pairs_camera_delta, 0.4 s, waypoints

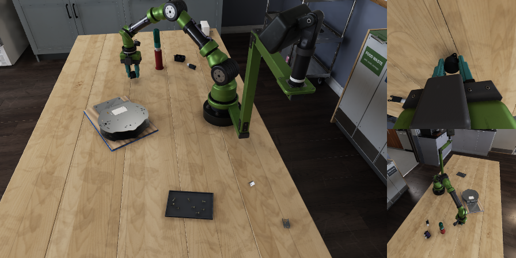R -311 -283 1432, 0 75 66, -100 -6 7, 34. Camera 765, 0 -76 -65

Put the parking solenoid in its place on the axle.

position x=+21 y=+63 z=-133 rotation rx=+0.0 ry=+4.7 rz=+3.4 grip=-10
